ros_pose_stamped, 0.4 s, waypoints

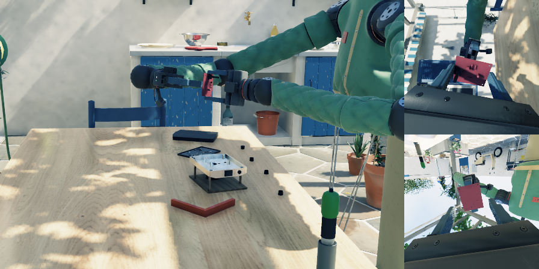R 731 101 309, -76 65 -1, -63 -75 -19, 74. L 676 147 309, 77 -64 0, 12 15 -98, 74. Camera 952 1983 593, -13 -96 -24, -99 13 2
right_pose: {position: {x: 0.7306, y: 0.1007, z: 0.3091}, orientation: {x: -0.688, y: 0.180, z: 0.634, w: 0.305}}
right_gripper: {position: 0.0740}
left_pose: {position: {x: 0.6765, y: 0.1465, z: 0.3088}, orientation: {x: -0.239, y: 0.666, z: -0.608, w: 0.360}}
left_gripper: {position: 0.0735}

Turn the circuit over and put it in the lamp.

right_pose: {position: {x: 0.6921, y: 0.1355, z: 0.3103}, orientation: {x: -0.681, y: 0.179, z: 0.640, w: 0.307}}
left_pose: {position: {x: 0.6774, y: 0.1455, z: 0.3102}, orientation: {x: -0.238, y: 0.663, z: -0.610, w: 0.363}}
left_gripper: {position: 0.0698}
